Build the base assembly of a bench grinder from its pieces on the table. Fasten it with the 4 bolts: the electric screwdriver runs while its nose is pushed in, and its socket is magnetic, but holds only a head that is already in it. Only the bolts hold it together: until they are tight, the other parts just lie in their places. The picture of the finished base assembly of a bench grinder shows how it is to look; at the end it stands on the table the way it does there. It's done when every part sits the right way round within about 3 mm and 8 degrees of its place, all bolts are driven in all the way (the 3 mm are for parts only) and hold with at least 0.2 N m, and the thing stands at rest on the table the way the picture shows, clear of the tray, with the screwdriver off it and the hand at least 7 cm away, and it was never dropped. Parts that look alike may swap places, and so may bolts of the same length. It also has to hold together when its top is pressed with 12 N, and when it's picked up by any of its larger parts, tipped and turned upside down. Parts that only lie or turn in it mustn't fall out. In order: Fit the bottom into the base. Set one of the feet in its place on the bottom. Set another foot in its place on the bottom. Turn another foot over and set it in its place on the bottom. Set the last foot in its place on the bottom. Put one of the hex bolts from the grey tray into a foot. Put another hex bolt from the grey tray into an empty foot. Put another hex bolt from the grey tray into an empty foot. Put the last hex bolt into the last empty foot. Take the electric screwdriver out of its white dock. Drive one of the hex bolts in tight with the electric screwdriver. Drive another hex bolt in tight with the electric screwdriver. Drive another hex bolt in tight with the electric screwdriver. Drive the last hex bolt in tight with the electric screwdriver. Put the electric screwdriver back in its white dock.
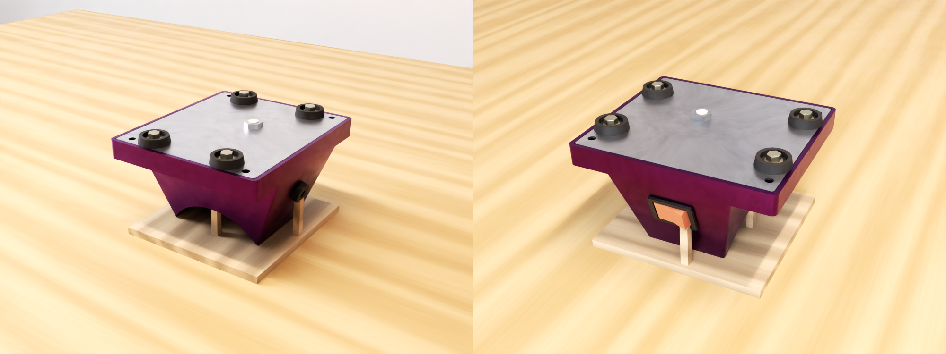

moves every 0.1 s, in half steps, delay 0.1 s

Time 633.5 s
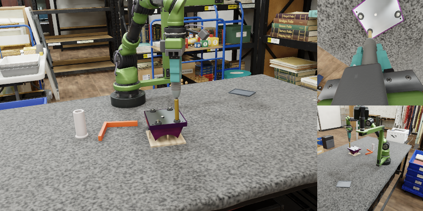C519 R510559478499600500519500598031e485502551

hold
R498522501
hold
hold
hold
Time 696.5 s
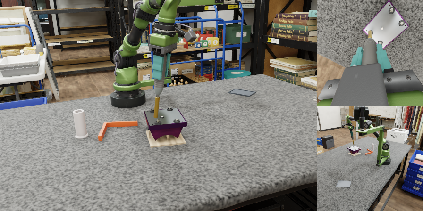C519 R498555474484599506544501590031e487507546

hold
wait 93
R508502498502500504500
R518506496502500508500
R523508493502498510500
R523506493502498508500
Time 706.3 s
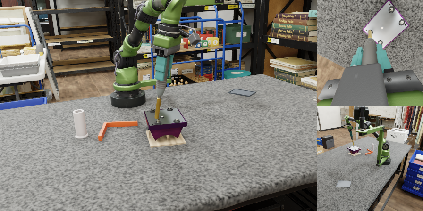C519 R500556474481598507544502590031e489510544

R515504495501500506500
hold
hold
R500498500
hold
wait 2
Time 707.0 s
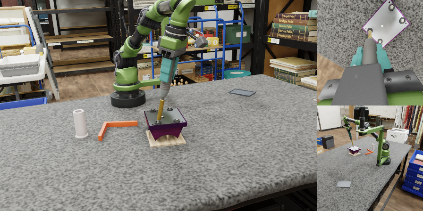C519 R503557473477597508543503590031e491514541

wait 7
R500500500
R500502500
hold
R500502500
R500502500
hold
R500502500
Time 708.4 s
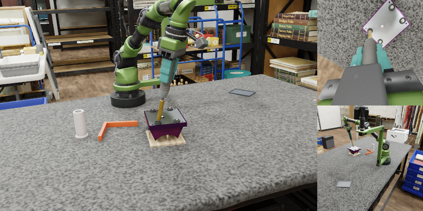C519 R503557473477597508543503590031e491514541

hold
hold
hold
hold
hold
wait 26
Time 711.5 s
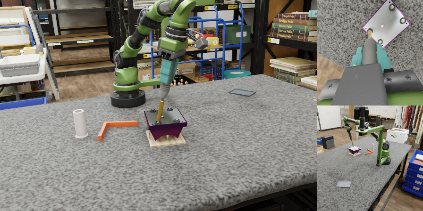C519 R503558473477597508543503590031e491514541

hold
hold
hold
hold
hold
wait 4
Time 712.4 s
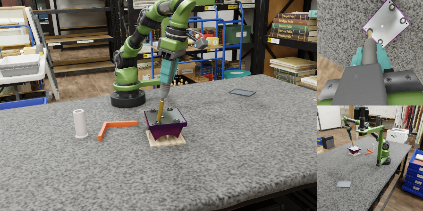C519 R503558473477597508543503590031e491514541

hold
hold
hold
hold
hold
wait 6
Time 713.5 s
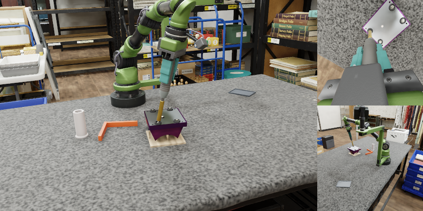C519 R503558473477597508543503590031e491514541

R500498500
R498498501
R496496502498500496500
R493496503497500495500
R488496503497500493500
R486494504498500490500
R486494504497500488500
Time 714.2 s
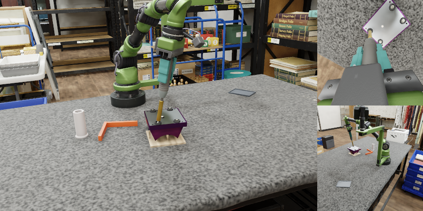C519 R501557473481598506543503590031e490511544

R486496504497500488500
R485496505497500488500
R485496505498500490500
R486496504496500491500
R488498503496500491500
